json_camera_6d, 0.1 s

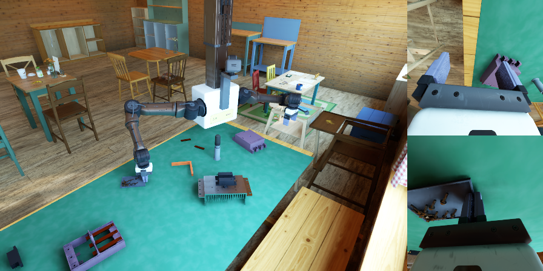R -356 265 1487, -1 86 52, 99 -5 11, 3. L 612 -103 1727, 0 85 52, -72 36 -59, 94. Base. Camera 1024, 0 -85 -53
{"right": {"position": [-0.356, 0.265, 1.487], "rotation": [-0.122, -0.514, 0.849, 0.993, -0.052, 0.111], "gripper": 0.003}, "left": {"position": [0.612, -0.103, 1.727], "rotation": [0.696, 0.378, -0.611, -0.718, 0.363, -0.594], "gripper": 0.094}, "base": [0.000, 0.000, 0.000]}

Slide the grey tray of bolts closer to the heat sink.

{"right": {"position": [-0.340, 0.252, 1.507], "rotation": [-0.107, -0.525, 0.844, 0.994, -0.054, 0.092], "gripper": 0.000}, "left": {"position": [0.613, -0.104, 1.728], "rotation": [0.696, 0.378, -0.611, -0.718, 0.365, -0.592], "gripper": 0.094}, "base": [0.000, 0.000, 0.000]}
